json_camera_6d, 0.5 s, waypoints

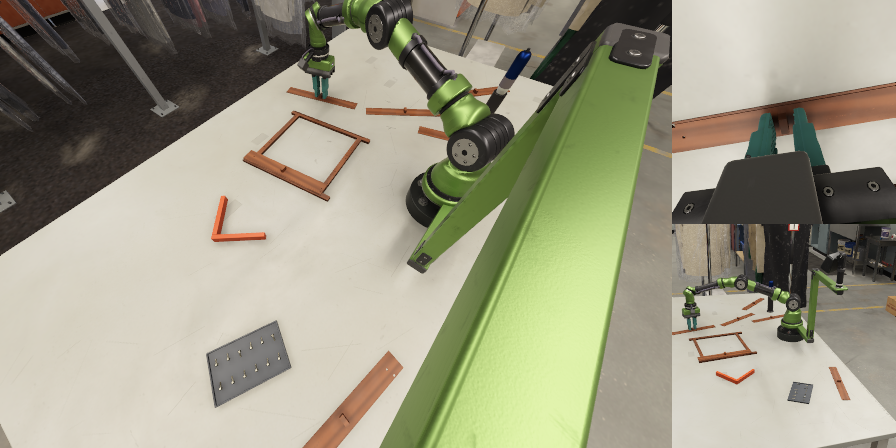R -56 -495 847, 0 48 88, 93 33 -18, 22. Camera 528, 0 -48 -88
{"arm": {"position": [-0.056, -0.495, 0.847], "rotation": [0.376, -0.811, 0.448, 0.927, 0.328, -0.184], "gripper": 0.022}}

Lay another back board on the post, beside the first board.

{"arm": {"position": [-0.056, -0.493, 0.850], "rotation": [0.372, -0.813, 0.449, 0.928, 0.325, -0.181], "gripper": 0.000}}
